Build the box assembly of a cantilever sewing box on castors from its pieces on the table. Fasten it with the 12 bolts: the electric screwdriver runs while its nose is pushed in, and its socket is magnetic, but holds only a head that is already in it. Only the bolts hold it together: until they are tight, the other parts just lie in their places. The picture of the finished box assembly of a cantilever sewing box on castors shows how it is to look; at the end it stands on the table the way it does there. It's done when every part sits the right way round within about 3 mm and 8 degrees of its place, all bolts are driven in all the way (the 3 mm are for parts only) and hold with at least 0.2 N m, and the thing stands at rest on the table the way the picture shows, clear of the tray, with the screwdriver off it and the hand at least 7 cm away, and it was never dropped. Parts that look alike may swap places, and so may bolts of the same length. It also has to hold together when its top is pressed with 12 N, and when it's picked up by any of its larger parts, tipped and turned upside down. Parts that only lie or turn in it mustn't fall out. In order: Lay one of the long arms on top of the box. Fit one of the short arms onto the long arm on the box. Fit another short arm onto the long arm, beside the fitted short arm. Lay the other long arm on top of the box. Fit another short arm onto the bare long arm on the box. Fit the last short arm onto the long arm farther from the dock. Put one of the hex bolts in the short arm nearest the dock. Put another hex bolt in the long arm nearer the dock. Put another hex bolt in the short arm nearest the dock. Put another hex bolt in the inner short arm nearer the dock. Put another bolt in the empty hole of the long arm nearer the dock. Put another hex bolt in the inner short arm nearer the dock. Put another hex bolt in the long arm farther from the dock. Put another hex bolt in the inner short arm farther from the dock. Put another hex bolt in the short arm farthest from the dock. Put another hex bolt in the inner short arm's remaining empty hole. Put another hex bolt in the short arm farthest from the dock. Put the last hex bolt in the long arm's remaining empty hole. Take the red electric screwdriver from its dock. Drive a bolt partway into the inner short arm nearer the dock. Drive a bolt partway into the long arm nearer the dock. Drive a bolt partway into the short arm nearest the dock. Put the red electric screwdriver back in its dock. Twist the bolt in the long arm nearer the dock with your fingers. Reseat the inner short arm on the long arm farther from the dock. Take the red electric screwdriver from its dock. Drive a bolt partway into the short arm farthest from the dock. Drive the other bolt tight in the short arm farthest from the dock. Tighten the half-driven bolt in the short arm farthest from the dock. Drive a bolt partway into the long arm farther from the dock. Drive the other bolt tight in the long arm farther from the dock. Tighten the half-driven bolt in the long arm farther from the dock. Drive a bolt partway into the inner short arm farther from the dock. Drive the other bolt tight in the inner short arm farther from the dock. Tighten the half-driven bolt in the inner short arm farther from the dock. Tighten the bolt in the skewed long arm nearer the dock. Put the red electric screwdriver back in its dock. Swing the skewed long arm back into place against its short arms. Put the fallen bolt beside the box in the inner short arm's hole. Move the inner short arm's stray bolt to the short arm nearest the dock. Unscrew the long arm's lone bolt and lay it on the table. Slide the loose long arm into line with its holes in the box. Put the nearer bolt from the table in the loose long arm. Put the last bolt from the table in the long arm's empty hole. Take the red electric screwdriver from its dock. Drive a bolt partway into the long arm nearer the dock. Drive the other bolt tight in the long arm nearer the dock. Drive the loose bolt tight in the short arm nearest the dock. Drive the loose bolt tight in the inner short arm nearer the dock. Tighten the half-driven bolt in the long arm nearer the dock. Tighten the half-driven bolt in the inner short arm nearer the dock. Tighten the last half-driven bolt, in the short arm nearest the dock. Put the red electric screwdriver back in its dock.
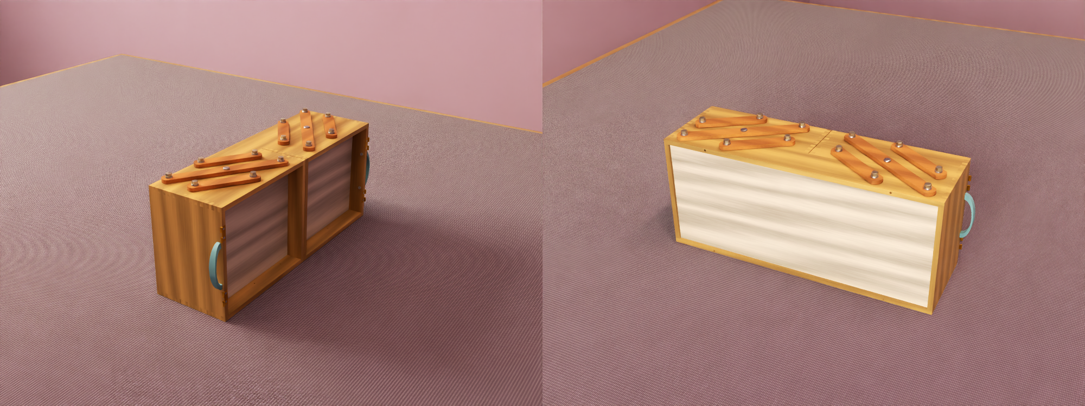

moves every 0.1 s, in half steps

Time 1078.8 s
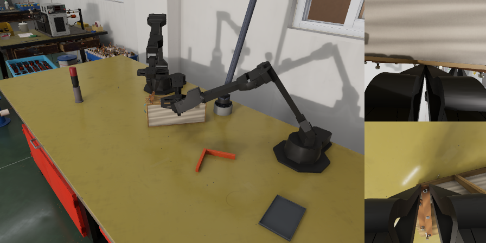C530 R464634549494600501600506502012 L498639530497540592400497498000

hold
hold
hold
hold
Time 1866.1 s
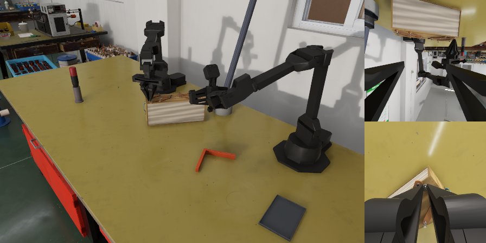C530 R463633522497600503406496535006 L518613491466537586406494466066

hold
hold
hold
hold
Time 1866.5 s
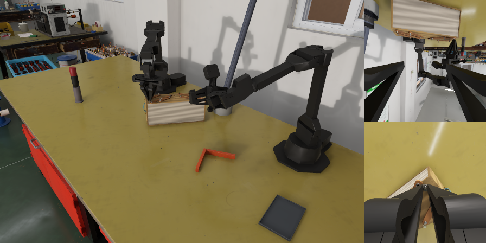C530 R463633522497600503406497535006 L518613491466537586406494466066

hold
hold
hold
hold
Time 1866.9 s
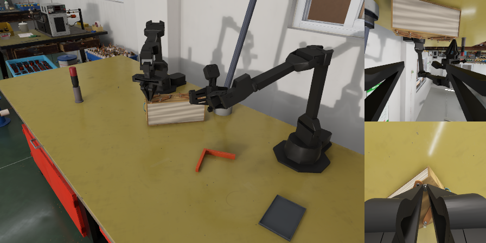C530 R463633522497600503406497535006 L518613491466537586406494466066

hold
hold
hold
hold
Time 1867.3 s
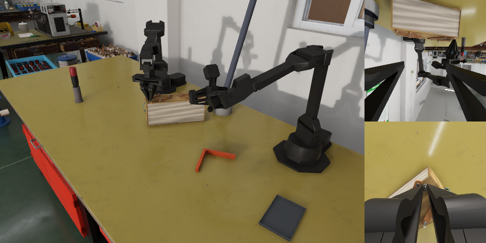C530 R463633522497600502406497535006 L518613491466537586406494466066

hold
hold
hold
hold
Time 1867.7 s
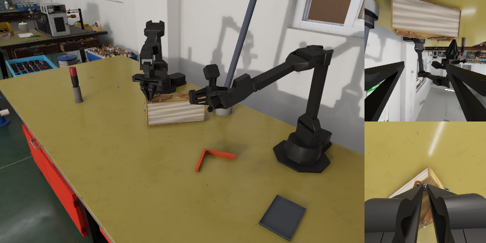C530 R463632521497600502406497535006 L518613491466537586406494466066

hold
hold
hold
hold
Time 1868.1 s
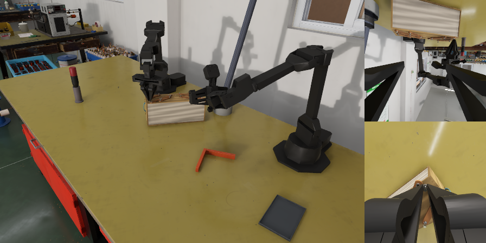C530 R463632521497600502406497535006 L518613491466537586406494466066

hold
hold
hold
hold
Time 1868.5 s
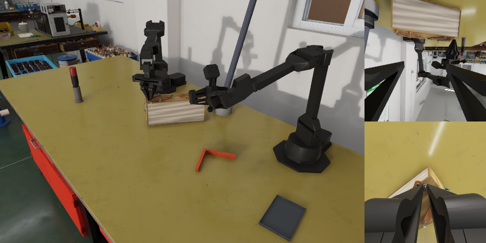C530 R463632521497600502406497535006 L518613491466537586406494466066

hold
hold
hold
hold
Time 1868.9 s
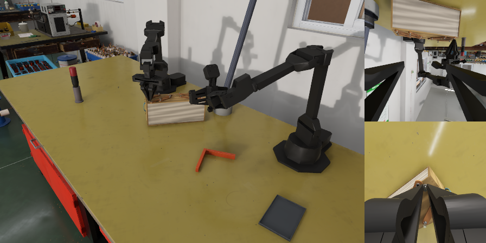C530 R463632521497600502406497535006 L518613491466537586406494466066

hold
hold
hold
hold
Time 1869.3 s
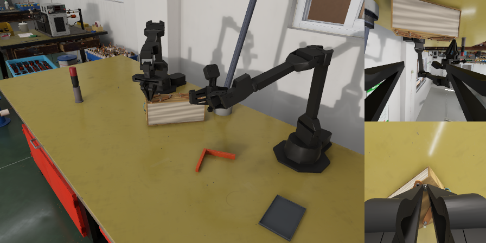C530 R463632521497600502406497535006 L518613491466537586406494466066

hold
hold
hold
R499462493
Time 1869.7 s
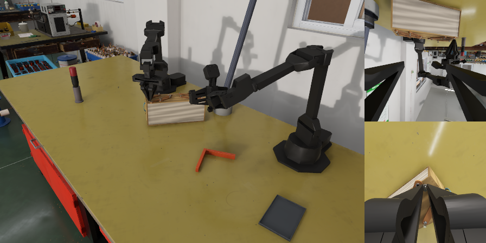C530 R463632521497600502406497535006 L518613491466537586406494466066

R500468496491500500500
R499476497494500499500
R500484500496500500500
R500490500
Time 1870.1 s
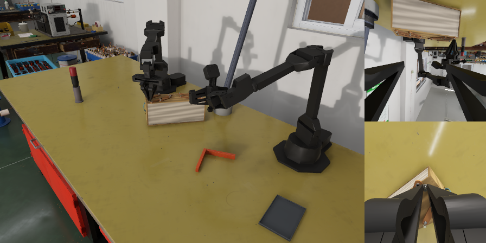C530 R463632521497600502406497535006 L518613491466537586406494466066

R500496500497500501500
R503496499498500499500
hold
hold
